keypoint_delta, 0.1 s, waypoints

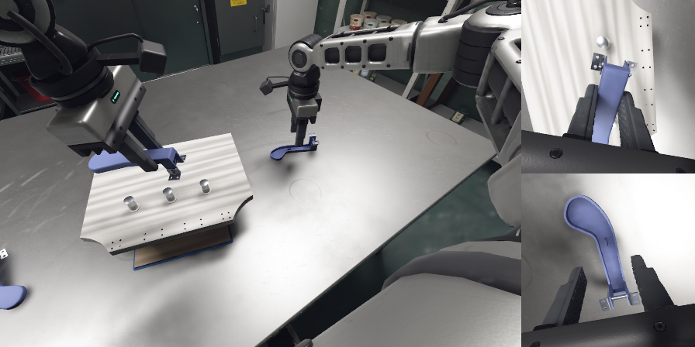R 98 399 500, 1 100 0, -12 1 99, 48. L -166 246 257, 20 97 14, -4 15 -99, 22. Base. Head -28 48. Camera 1217, 0 74 67, 100 0 0

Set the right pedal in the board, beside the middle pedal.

R500499500499501500498501500 L513515494468501509488509458 B500500500 E501500
